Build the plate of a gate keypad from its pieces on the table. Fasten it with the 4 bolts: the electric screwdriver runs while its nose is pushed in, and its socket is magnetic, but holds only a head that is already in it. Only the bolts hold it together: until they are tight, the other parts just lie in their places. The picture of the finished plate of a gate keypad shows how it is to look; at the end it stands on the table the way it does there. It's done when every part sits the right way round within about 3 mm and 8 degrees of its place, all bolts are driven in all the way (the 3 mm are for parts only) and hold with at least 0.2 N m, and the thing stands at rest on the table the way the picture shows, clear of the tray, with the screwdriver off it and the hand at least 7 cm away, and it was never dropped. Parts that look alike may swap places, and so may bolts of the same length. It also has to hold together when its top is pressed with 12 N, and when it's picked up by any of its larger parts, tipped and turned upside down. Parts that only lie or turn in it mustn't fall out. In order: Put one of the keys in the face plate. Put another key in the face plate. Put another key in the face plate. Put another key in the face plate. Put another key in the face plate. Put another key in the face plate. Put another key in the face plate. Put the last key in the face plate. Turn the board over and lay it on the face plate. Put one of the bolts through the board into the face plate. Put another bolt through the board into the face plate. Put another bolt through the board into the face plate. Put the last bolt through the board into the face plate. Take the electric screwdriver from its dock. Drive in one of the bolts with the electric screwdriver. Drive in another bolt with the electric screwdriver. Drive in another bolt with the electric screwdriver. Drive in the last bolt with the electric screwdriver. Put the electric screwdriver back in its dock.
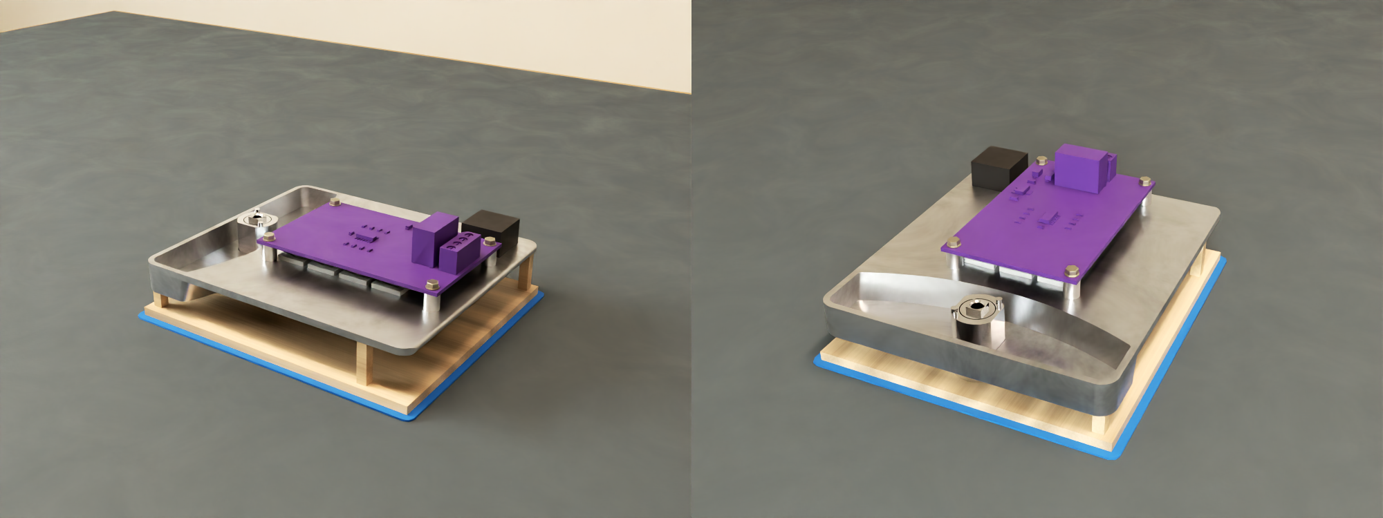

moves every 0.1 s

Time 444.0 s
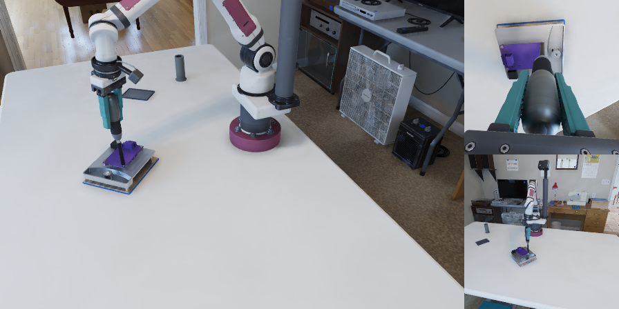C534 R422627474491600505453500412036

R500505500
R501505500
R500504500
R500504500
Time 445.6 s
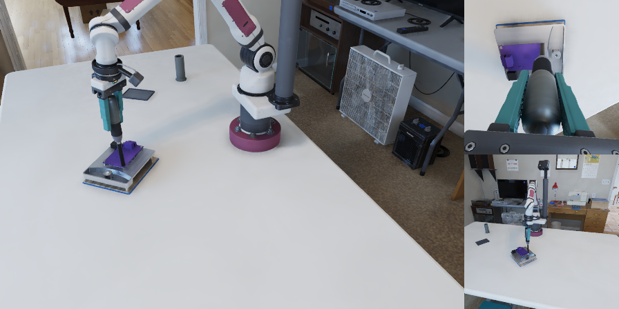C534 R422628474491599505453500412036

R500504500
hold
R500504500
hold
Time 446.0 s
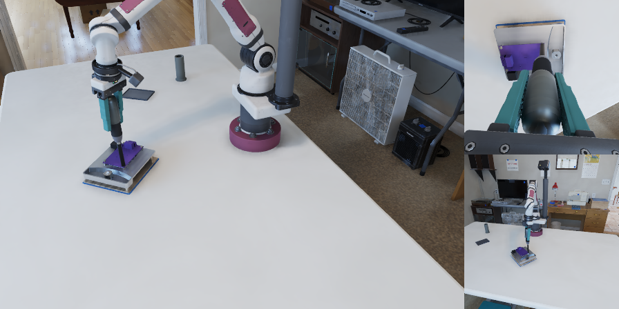C534 R422629474491599505453500412036

hold
R500504500
hold
hold
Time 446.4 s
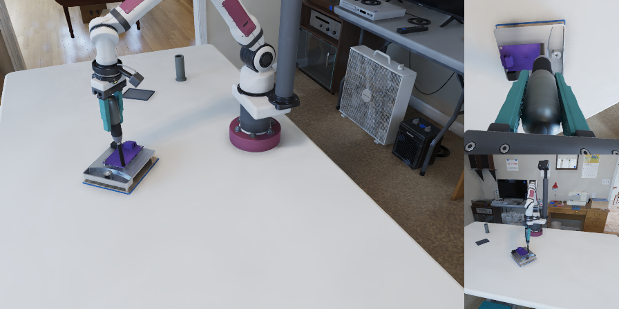C534 R422629474491599505453500412036

hold
hold
hold
hold
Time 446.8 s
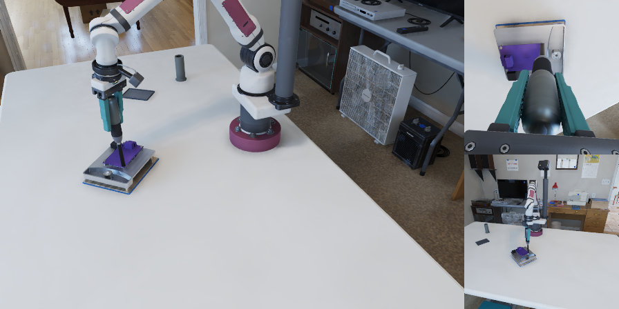C534 R422629474491599505453500412036

R500504500
hold
hold
hold
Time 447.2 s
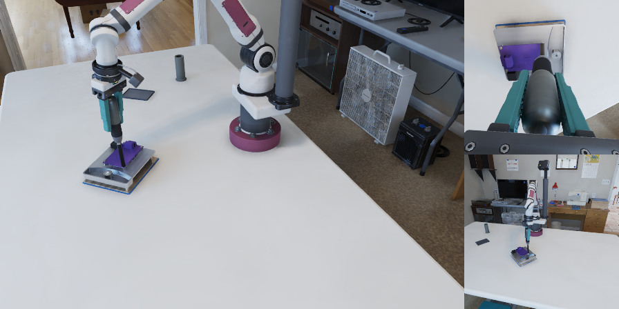C534 R422629474491599505453500412036

hold
hold
hold
hold
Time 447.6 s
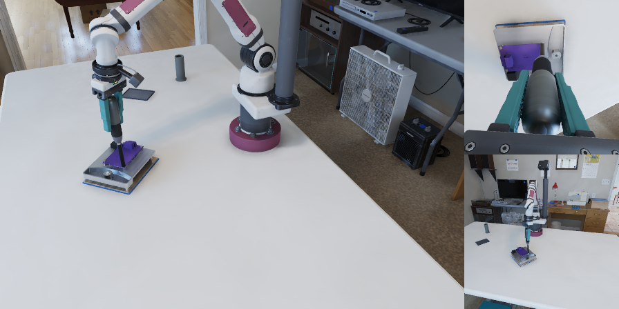C534 R422629474491599505453500412036

hold
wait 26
R500503499
R500501499
R500498500
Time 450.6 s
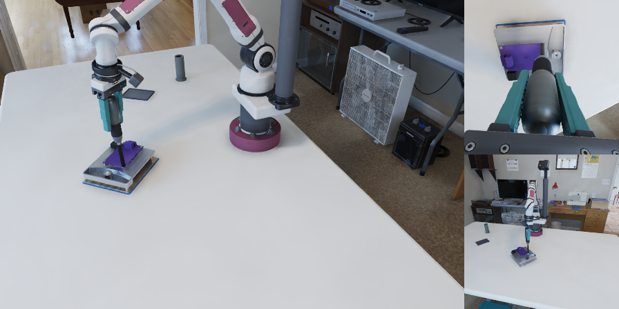C534 R422628474491599505453500412036

R500494500
R500490500
R497485501
R493483503
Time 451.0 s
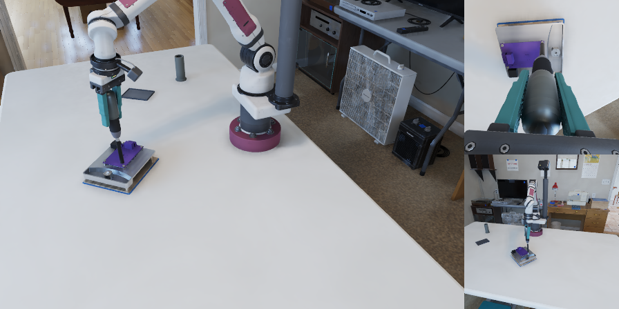C534 R422624474491599505453500412036

R485484506
R477486508
R474490509
R475494509
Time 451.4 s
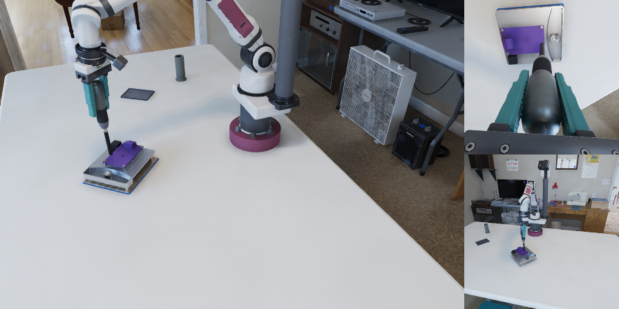C534 R413619477492600505453500412036

R480498507
R486500505
R492501503
hold
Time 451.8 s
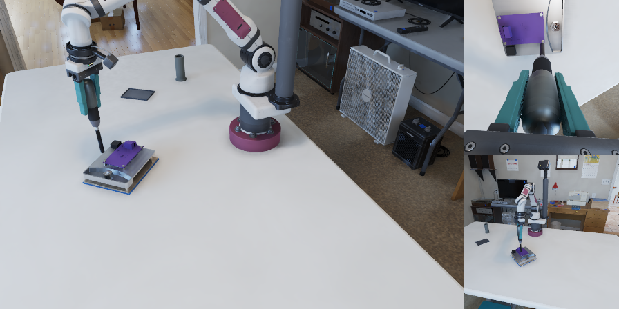C534 R408620479491599505453500412036

hold
hold
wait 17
R500503500
R500511499
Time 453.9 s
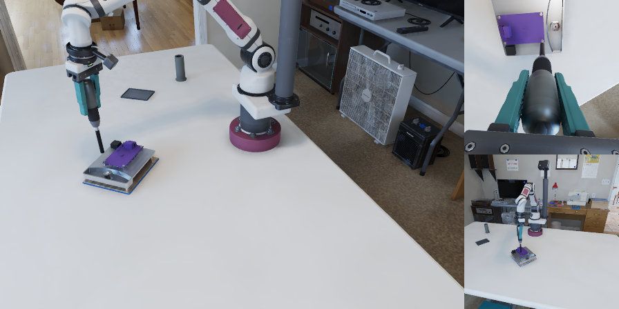C534 R408620479491599505453500412036

R501515499
R501512499
R501507500
R500505500
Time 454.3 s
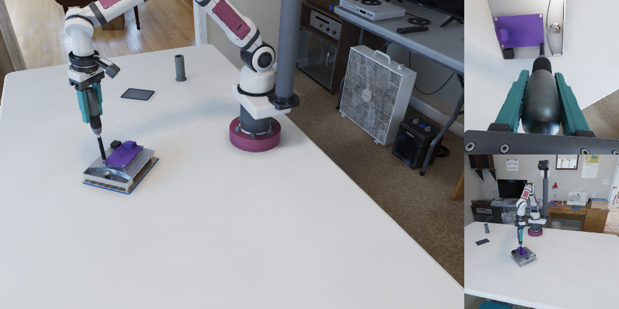C534 R408626479491599505453500412036

R500504500
R500503500
R500503500
R500504500
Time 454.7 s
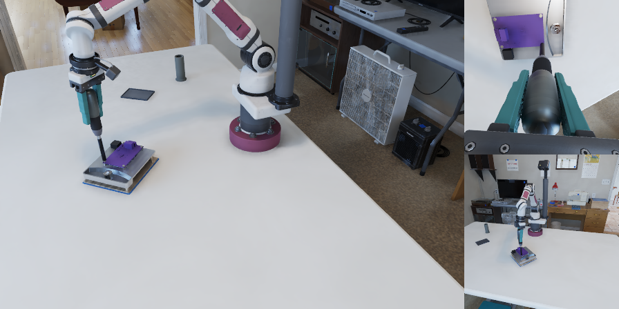C534 R408627479491599505453500412036

R500505500
R500506500
R500506500
R501506500
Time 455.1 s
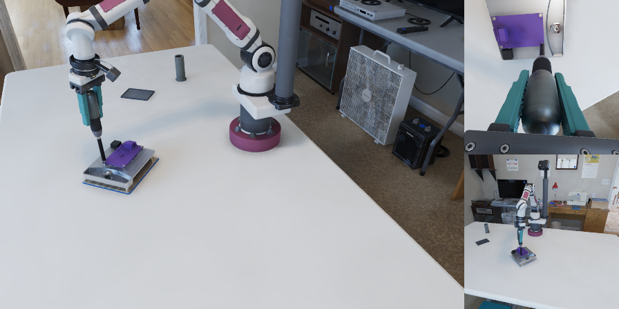C534 R408627479490599505453500412036

hold
R500506500
hold
hold
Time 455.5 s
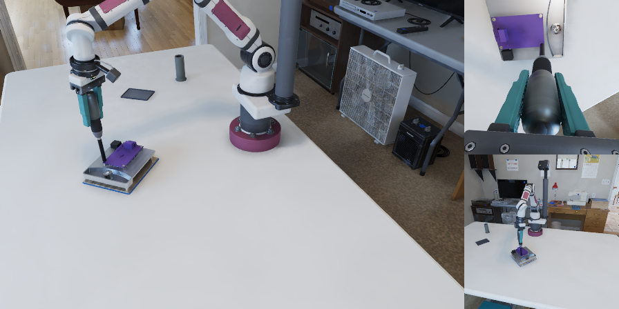C534 R408628479491599505453500412036

R500504500
hold
hold
R500504500
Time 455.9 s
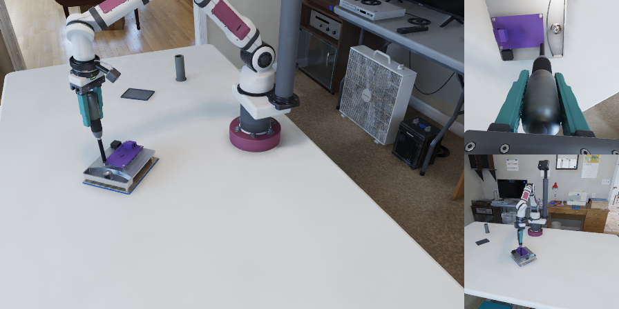C534 R408628479491599505453500412036

hold
hold
hold
hold
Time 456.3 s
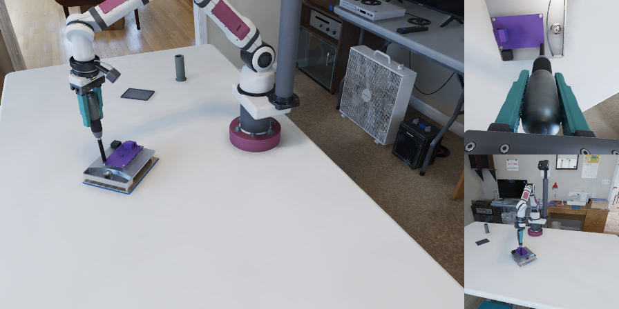C534 R408628479491599505453500412036

R500504500
hold
hold
R500504500
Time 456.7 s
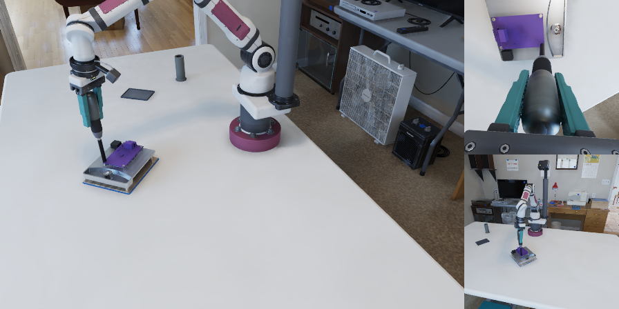C534 R408628479491599505453500412036

hold
hold
R499504500
hold
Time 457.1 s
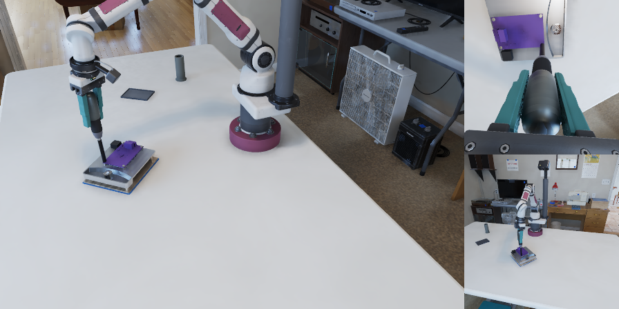C534 R408629479491599505453500412036

hold
R500504500
R500505500
hold
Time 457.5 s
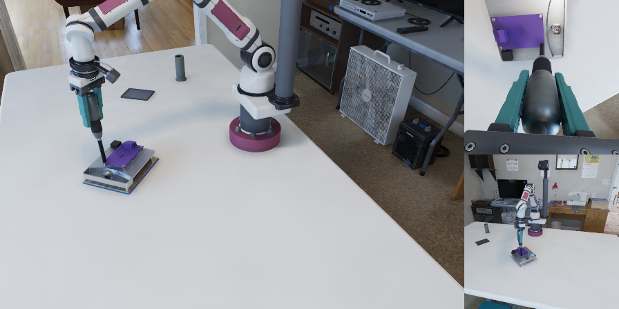C534 R408629479491600505453500412036

hold
hold
hold
hold
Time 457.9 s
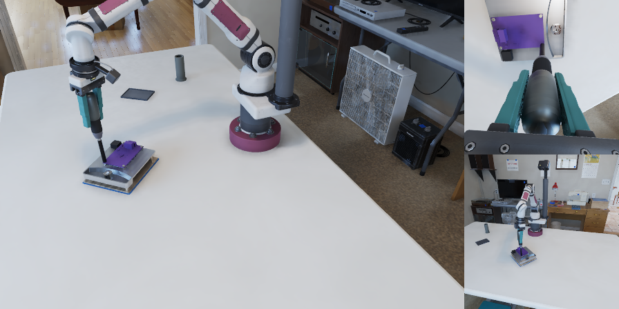C534 R408629479491600505453500412036

hold
hold
hold
hold
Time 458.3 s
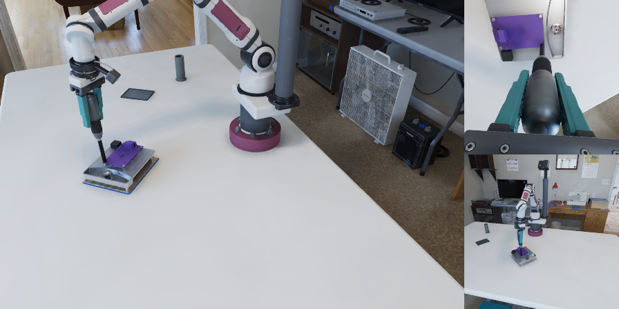C534 R408629479491599505453500412036

hold
hold
hold
hold
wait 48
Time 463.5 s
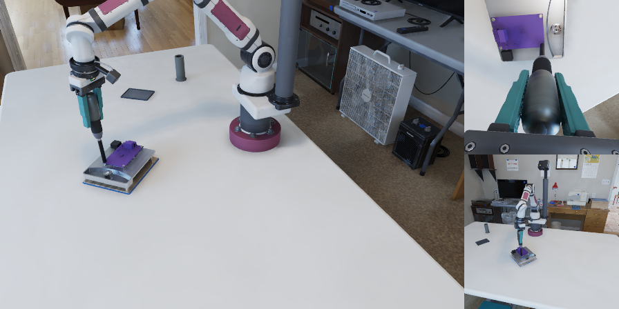C534 R408629479491599505453500412036

hold
hold
hold
hold
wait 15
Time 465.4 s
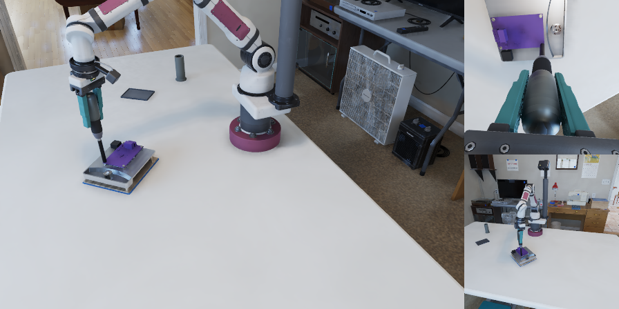C534 R408629479491599505453500412036

R500501500
R500497500
R500494501
R500491501
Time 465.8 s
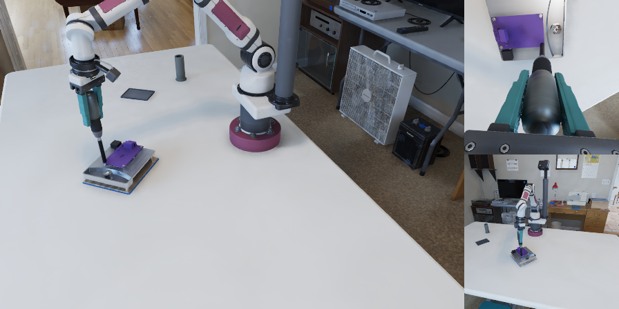C534 R408628479491600504453500412036

R501483502
R502476505
R504473514500501500500
R505473525500502500500
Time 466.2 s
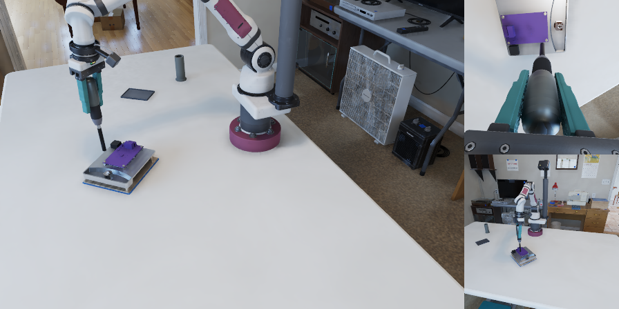C534 R409618483491599504452499412036

R509478538500504500500
R512484548501505499500
R513489553501505499500
R513493553501506499500
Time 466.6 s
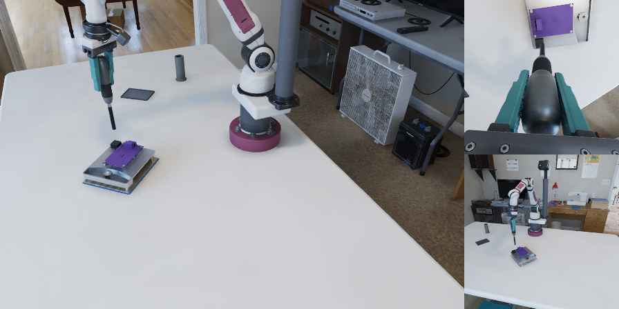C534 R413612502491599504447499415036

R513496552501507499500
R513497552501507500500
R514497553501507500500
R513496554501507499500
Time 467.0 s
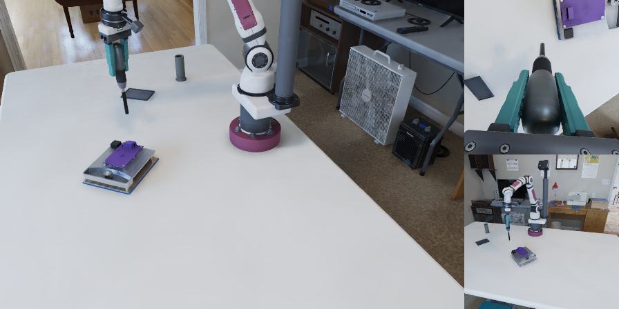C534 R418611523491599505439499421036

R512496555501507499500
R511496556501507499500
R511497556501508500500
R512499555501508500500
